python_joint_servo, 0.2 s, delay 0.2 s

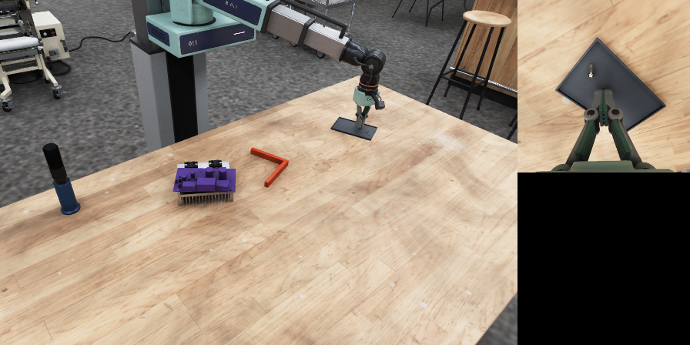R joints -28 76 116 116 0 -76 -130, 648 309 26, 1 0 -100, -37 -93 0, 0. Torso joints 685. Base. Camera 1345 -762 723, -60 52 -61, 63 78 4
arm.servo_j([-0.483, 1.334, 0.116, 0.116, 0.000, -1.329, -2.273])
arm.gripper.move(0.000)
torso.move(0.685)
base.move(0.000, 0.000, 0.000)

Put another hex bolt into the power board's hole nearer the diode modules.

arm.servo_j([-0.486, 1.337, 0.115, 0.115, 0.001, -1.333, -2.270])
